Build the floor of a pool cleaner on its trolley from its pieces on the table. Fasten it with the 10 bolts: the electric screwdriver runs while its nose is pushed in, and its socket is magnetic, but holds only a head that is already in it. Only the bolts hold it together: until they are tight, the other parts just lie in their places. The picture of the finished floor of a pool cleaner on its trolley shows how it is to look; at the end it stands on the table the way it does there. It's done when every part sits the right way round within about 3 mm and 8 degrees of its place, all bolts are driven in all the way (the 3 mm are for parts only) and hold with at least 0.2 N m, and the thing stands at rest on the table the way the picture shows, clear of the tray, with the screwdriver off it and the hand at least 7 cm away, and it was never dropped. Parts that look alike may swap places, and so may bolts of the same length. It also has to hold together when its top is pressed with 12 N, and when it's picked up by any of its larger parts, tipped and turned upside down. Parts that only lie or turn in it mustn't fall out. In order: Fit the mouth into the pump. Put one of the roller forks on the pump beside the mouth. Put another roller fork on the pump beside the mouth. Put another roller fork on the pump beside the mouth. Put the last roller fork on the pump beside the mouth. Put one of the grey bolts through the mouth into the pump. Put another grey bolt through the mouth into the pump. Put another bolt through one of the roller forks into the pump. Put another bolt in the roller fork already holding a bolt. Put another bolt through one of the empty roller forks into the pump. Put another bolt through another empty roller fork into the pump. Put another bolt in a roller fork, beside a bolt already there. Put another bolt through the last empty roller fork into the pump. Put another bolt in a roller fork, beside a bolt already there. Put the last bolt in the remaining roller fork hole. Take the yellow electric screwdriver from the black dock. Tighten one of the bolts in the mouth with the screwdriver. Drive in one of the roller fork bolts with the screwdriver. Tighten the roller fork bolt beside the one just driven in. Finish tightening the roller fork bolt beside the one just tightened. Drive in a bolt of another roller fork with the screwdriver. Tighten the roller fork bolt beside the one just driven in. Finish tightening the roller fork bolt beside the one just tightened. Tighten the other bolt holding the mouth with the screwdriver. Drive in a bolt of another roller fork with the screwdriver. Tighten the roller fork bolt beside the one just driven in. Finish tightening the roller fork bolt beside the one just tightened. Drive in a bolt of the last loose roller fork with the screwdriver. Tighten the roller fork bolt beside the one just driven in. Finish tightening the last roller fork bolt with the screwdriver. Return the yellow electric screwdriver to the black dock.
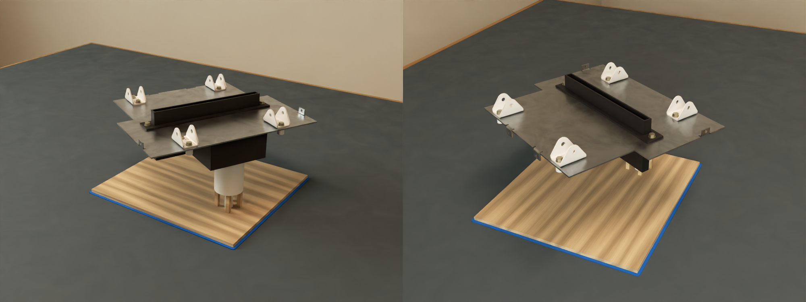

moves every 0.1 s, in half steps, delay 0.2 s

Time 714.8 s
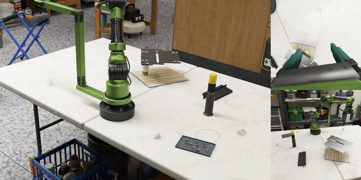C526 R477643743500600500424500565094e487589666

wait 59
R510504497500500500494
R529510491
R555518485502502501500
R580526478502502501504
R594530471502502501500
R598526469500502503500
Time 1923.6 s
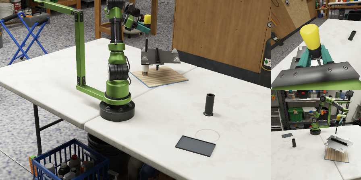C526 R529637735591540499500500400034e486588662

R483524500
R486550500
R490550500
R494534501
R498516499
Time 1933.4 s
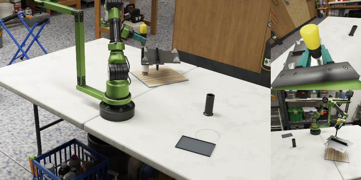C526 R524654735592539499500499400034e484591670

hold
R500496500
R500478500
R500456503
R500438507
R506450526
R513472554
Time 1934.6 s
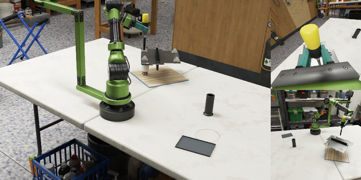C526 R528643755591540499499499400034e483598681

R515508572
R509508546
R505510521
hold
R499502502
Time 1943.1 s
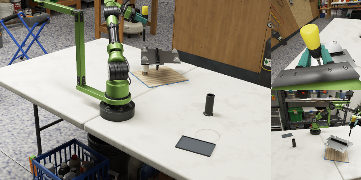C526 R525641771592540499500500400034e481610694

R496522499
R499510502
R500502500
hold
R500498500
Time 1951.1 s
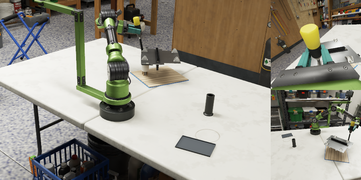C526 R518652769598519501500504400034e476614697

hold
R501500498
R503500500
R503500502
R502500504
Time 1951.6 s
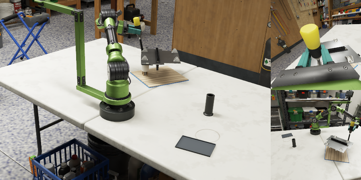C526 R519652769598519501501504400034e476614697

R499500504
R498500506
R495500504
R494500501
R494500498
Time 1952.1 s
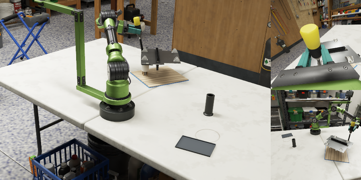C526 R518652770598519500500503400034e476615698

hold
R497498498
R498498496
R501500496
R501502498
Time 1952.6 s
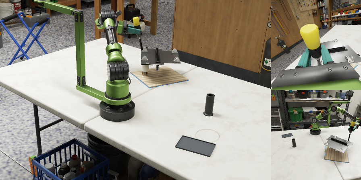C526 R518651770598518501500504400034e475615697

R502502501
R500504503
R500506500
R500510500
hold
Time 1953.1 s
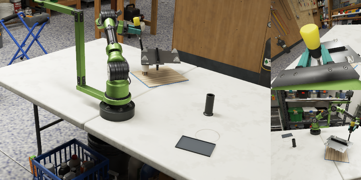C526 R518652770598519501500504400034e476615697

hold
hold
hold
hold
hold
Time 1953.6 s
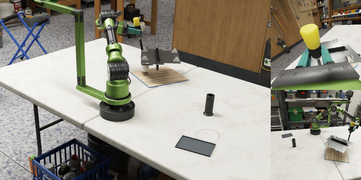C526 R518652770598518501500504400034e476615697

hold
hold
R500502500
R498496499
R498492499
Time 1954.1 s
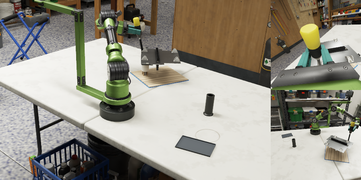C526 R518652770598519501500504400034e476615697

R498490499
R502490501499500504500
R506494502498500506500e516496499
R509498501499500509500
R510498500499500509500
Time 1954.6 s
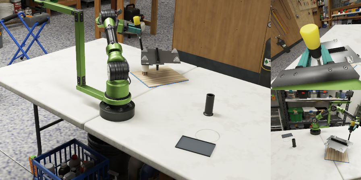C526 R519651770598522501500503400034e477614697

R510498500499500509500
R510498503499500509500
R510498503497500510500
R509500501497500510500
R509500501499500509500
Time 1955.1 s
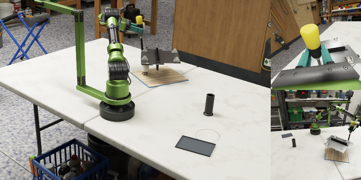C526 R522650770595530500500502400034e480612696

R509498501499500509500
R512498501499500509500
R510498500499500509500
R509498501499500509500
R508498503499500509500
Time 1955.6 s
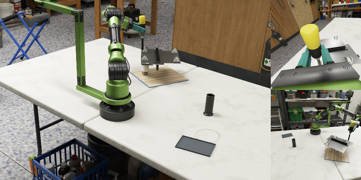C526 R524650771593537500500500400034e483611696

hold
hold
R500498500
hold
hold
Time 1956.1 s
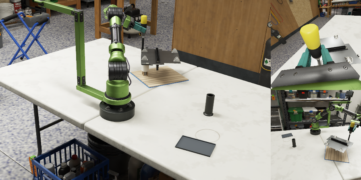C526 R525650771591540500500500400034e485611696

hold
hold
hold
R498502499
R498506499
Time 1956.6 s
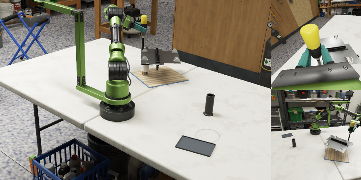C526 R526650771591541500500500400034e485611696

R497508500
R497508500
R497506500
R497508500
R498510499
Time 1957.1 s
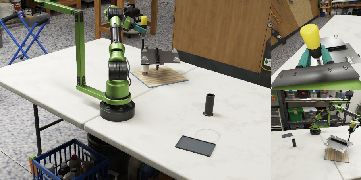C526 R525652771592540500500500400034e484611696

R498512499
R498514499
R497516500
hold
hold
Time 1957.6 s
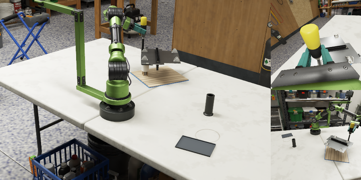C526 R525653771592539500500500400034e484612696

hold
hold
hold
hold
hold
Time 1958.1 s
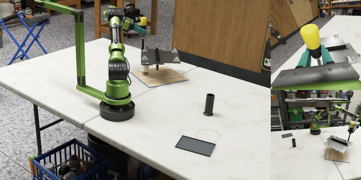C526 R525653771592539500500500400034e484612697

hold
hold
R498512499
hold
hold
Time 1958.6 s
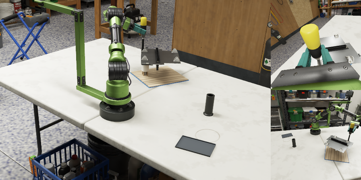C526 R525653771592539500500500400034e484612697

R498512499
hold
hold
R500512500
hold
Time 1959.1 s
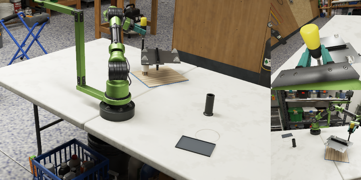C526 R525653771592539500500500400034e484612696

R497512500
R497514500
hold
hold
R498514499
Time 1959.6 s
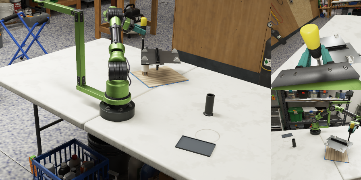C526 R525653771592539500500500400034e484612697

hold
hold
R498514499
hold
hold
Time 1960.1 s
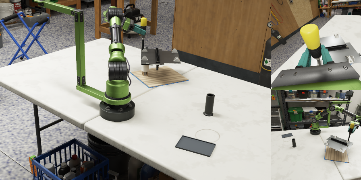C526 R525654771592539500500500400034e484612697

R499514502
hold
R498514499
hold
hold
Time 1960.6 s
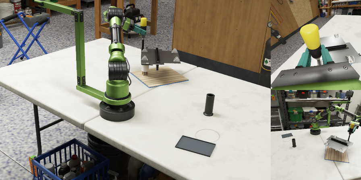C526 R525654771592539500500500400034e484612697

hold
hold
hold
hold
hold
hold
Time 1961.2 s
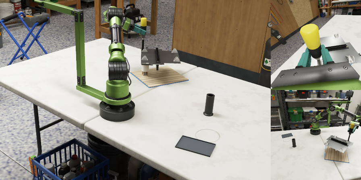C526 R525654771592539500500500400034e484612697

hold
hold
hold
hold
hold
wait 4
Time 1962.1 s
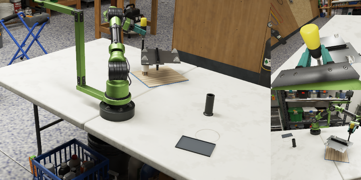C526 R525654771592539500500500400034e484612697

hold
hold
hold
hold
hold
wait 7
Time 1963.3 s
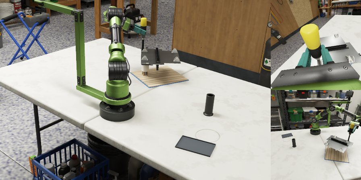C526 R525654771592539500500500400034e484612697

hold
R497500500
R497482500
R500456500
R503426500
R510418500
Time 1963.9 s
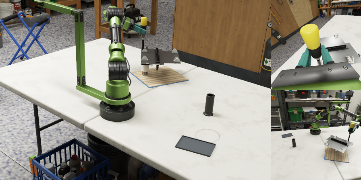C526 R525652771592540500500500400034e484611696

R512426501
R516454499
R518490498
R520526500
R516550499
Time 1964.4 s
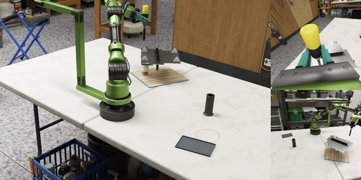C526 R529636771591541500500500400034e485609694

R510550500
R506532499
R503514500
hold
hold
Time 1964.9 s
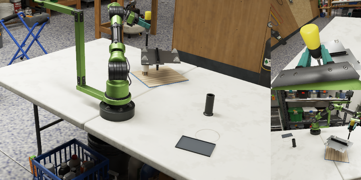C526 R531645771591541500500500400034e486609695

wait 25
R500504500
R500516500e509504504
R502524501
R502522501
R500516500
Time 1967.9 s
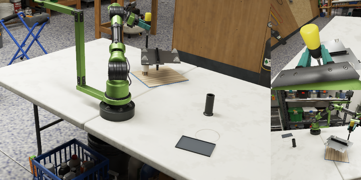C526 R532648771591541500500500400034e488610695

R500512500
R500510500
R500508500
R500508500
R500512500
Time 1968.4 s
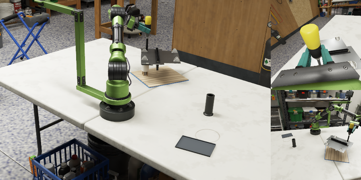C526 R532651771591541500500500400034e488611696

R500514500
R500514500
R498514499
hold
hold
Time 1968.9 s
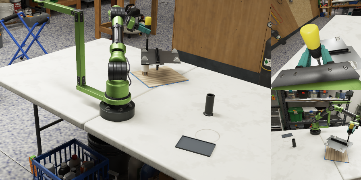C526 R532652771592540500500500400034e488611696

hold
hold
R500508500
hold
hold
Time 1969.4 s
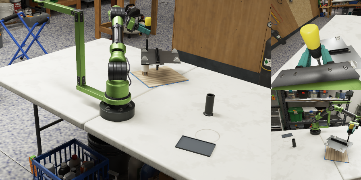C526 R532653771592540500500500400034e488611696

hold
R500510500
hold
R500510500
R500512500
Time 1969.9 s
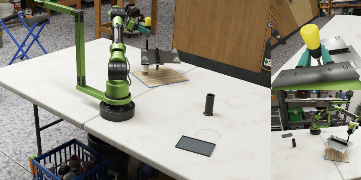C526 R532653771591540500500500400034e488611696

hold
hold
R501512498
hold
R500512500
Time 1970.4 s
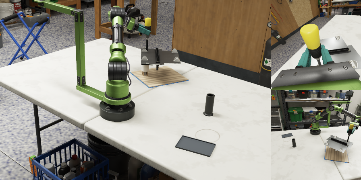C526 R532654771592540500500500400034e488611696

hold
R501512498
hold
hold
hold
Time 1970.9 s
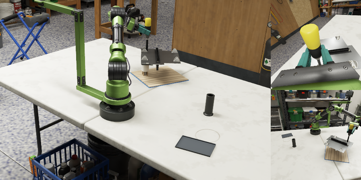C526 R532654771592540500500500400034e488611696

hold
hold
hold
hold
hold
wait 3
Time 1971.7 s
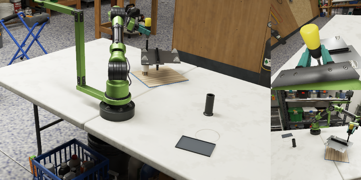C526 R532654771592540500500500400034e488611696

hold
R500500500
R500484500
R500466500
R503444500
R514450508
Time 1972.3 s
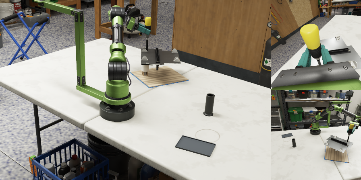C526 R532652771591541500500500400034e488610696

R529466518
R537488524
R539504525500500497500
R529512518
R514512508
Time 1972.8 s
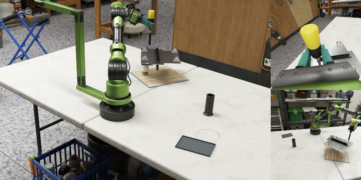C526 R538644775591541499499500400034e489614699

R500506503
hold
hold
R500498500
hold
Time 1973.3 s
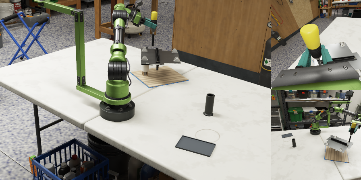C526 R540646777592540499499499400034e490615700

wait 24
R507502500
R520506500
R528510498
R530512499
R520514500
R507516500
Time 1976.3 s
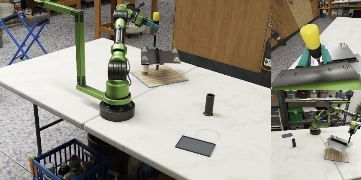C526 R546648777592540499499499400034e493616700

R502512501
R501508498
R501506498
R501504498
R500506500
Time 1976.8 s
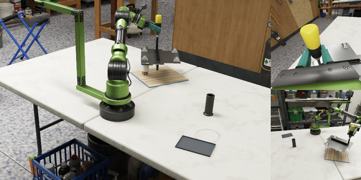C526 R547651777592540499500499400034e493616700

R498508499
R498512499
R498514499
R500516500
R500518500
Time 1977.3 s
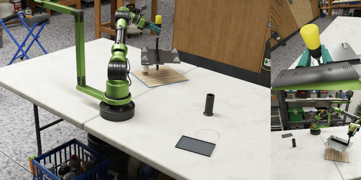C526 R547651776592540500500500400034e493616700

hold
R500514500
hold
hold
hold
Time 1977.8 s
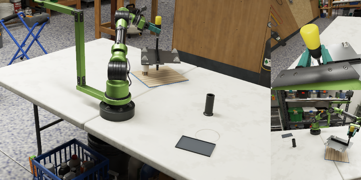C526 R547652776592539499500500400034e493616700

hold
hold
hold
hold
R500512500
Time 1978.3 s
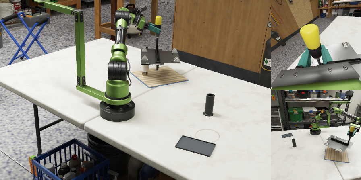C526 R547652776592539499500500400034e493616700

hold
R500512500
hold
R500512500
hold
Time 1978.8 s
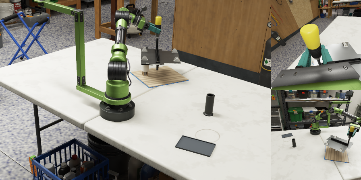C526 R547653776592539499500500400034e493616700

R500512500
hold
R500512500
hold
R500512500
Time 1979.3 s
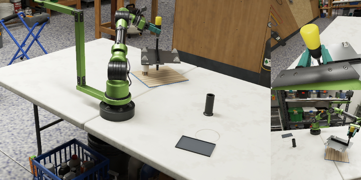C526 R547653776592540499500500400034e493616700

R500514500
hold
hold
R500514500
hold
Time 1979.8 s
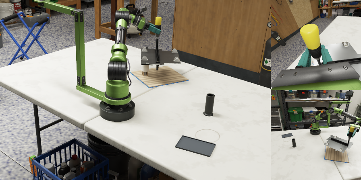C526 R547653776592540499500500400034e493616700

R500514500
hold
hold
hold
hold
